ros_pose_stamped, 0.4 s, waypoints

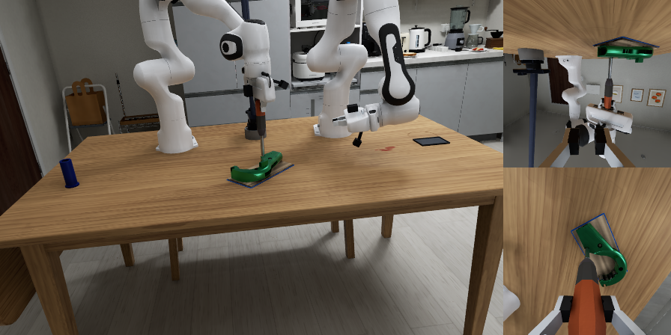R 359 -5 225, 0 1 -100, 97 26 0, 30. L 339 275 139, -25 -96 -14, 97 -25 0, 16. Camera 1608 -130 519, -92 6 -38, 9 99 -7
right_pose: {position: {x: 0.3594, y: -0.0054, z: 0.2246}, orientation: {x: -0.609, y: -0.793, z: -0.005, w: 0.004}}
right_gripper: {position: 0.0305}
left_pose: {position: {x: 0.3390, y: 0.2752, z: 0.1391}, orientation: {x: 0.598, y: 0.463, z: -0.517, w: 0.402}}
left_gripper: {position: 0.0162}

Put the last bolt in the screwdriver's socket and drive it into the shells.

right_pose: {position: {x: 0.3596, y: -0.0053, z: 0.2186}, orientation: {x: -0.606, y: -0.795, z: -0.006, w: 0.004}}
right_gripper: {position: 0.0000}
left_pose: {position: {x: 0.3390, y: 0.2752, z: 0.1391}, orientation: {x: 0.598, y: 0.463, z: -0.517, w: 0.400}}
